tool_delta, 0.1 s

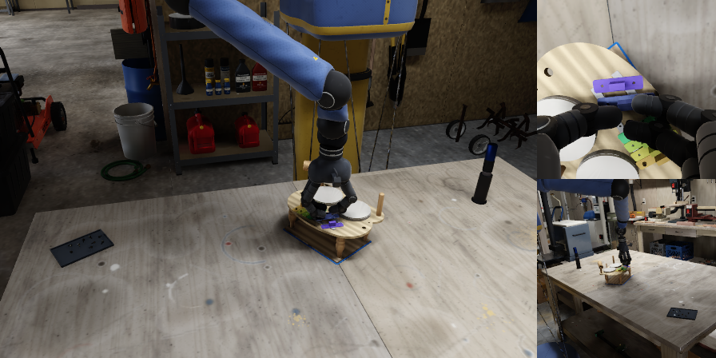R 159 677 992, 1 100 0, -100 1 -5, 5, tips 0 -16 159, 15 14 161, -15 8 159. Base. Camera 793, 0 50 87, 100 0 0

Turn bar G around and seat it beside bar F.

R499501490499500509495t500502499i500496498m500501500
